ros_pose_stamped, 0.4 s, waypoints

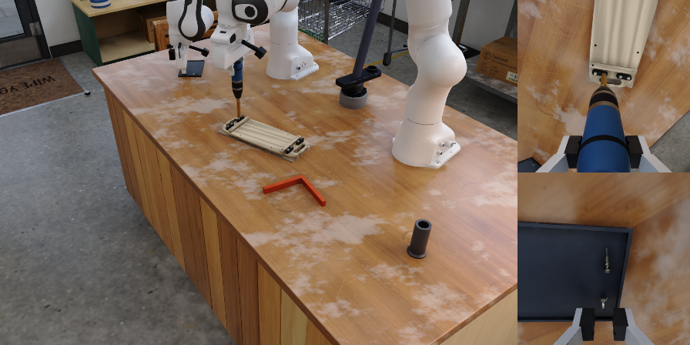R 410 -570 29, 3 5 -100, 50 86 6, 15. L 430 -107 217, -2 4 -100, 87 49 0, 36. Camera 1173 1180 917, -43 -67 -60, -84 55 -2
right_pose: {position: {x: 0.4096, y: -0.5702, z: 0.0288}, orientation: {x: 0.259, y: 0.965, z: 0.028, w: 0.007}}
right_gripper: {position: 0.0153}
left_pose: {position: {x: 0.4303, y: -0.1071, z: 0.2167}, orientation: {x: -0.504, y: -0.864, z: -0.011, w: 0.015}}
left_gripper: {position: 0.0362}

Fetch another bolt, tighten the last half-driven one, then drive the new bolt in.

right_pose: {position: {x: 0.4071, y: -0.5680, z: 0.0208}, orientation: {x: 0.247, y: 0.968, z: 0.050, w: 0.013}}
right_gripper: {position: 0.0124}
left_pose: {position: {x: 0.4301, y: -0.1071, z: 0.2158}, orientation: {x: -0.503, y: -0.864, z: -0.013, w: 0.015}}
left_gripper: {position: 0.0000}
